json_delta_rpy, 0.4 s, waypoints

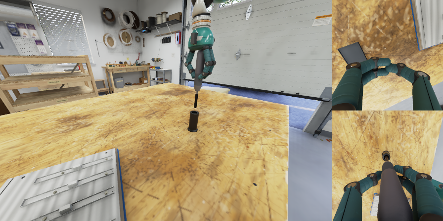R 402 -467 252, -6 -1 -100, -100 4 6, 20, tips 0 -18 143, 12 21 145, -12 18 146. L 404 315 127, 0 0 -100, -68 -73 0, 0, tips 0 4 129, 12 -2 129, -12 -4 130. Base. Head -45 25. Camera 173 -65 309, 64 -64 -42, -71 -71 0

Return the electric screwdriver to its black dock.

{"right": {"position": {"x": 0.4, "y": 0.2, "z": -50.1}, "rotation": {"roll": 0.3, "pitch": 0.3, "yaw": 0.0}, "grip": 0.04, "thumb": {"thumb_x": 0.0, "thumb_y": 22.4, "thumb_z": -10.3}, "index": {"index_x": 0.0, "index_y": -23.8, "index_z": -10.8}, "middle": {"middle_x": 0.0, "middle_y": -14.0, "middle_z": -5.8}}, "left": {"position": {"x": -0.1, "y": 0.1, "z": 0.0}, "thumb": {"thumb_x": 0.0, "thumb_y": -1.7, "thumb_z": -1.2}, "index": {"index_x": 0.0, "index_y": 0.1, "index_z": -0.5}, "middle": {"middle_x": 0.0, "middle_y": 1.3, "middle_z": -1.1}}, "base": {"forward": 0.0, "left": 0.1, "turn_left": 0.0}, "head": {"pan": 0.2, "tilt": 0.1}}
